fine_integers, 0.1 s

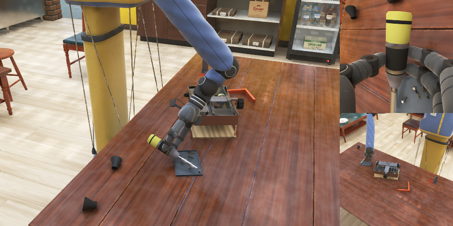R 527 -719 77, -37 -59 -72, -12 79 -60, 31, tips 0 -27 177, 15 26 178, -15 26 178. Base. Camera 869 -1639 757, -30 82 -48, 94 35 1
52715,-71890,7669,-119,-25912,8986,3085,0,-2711,17651,1517,2619,17782,-1517,2627,17785,0,0,0

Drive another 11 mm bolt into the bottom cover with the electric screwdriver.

52541,-72977,8481,662,-25852,9080,1601,0,-682,16932,1517,879,17196,-1517,990,17275,4,1,1
